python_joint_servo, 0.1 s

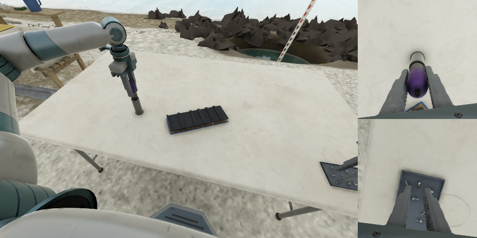R joints 76 86 -86 112 -95 81 -71, 449 -544 799, 0 0 -100, 99 13 0, 25. L joints 97 57 -93 103 94 -92 -44, 586 364 906, -1 1 -100, 100 1 -1, 33. Torso joints 610. Base. Head 14 50. Camera 128 18 1331, 62 16 -77, 24 -97 0
right.servo_j([1.327, 1.495, -1.496, 1.955, -1.657, 1.416, -1.235])
right.gripper.move(0.025)
left.servo_j([1.685, 1.001, -1.619, 1.805, 1.640, -1.606, -0.759])
left.gripper.move(0.033)
torso.move(0.610)
base.move(0.000, 0.000, 0.000)
head.move(0.245, 0.873)

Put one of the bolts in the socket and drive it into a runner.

right.servo_j([1.319, 1.491, -1.501, 1.945, -1.661, 1.405, -1.222])
right.gripper.move(0.009)
left.servo_j([1.685, 1.003, -1.618, 1.807, 1.636, -1.601, -0.758])
left.gripper.move(0.000)
head.move(0.242, 0.874)
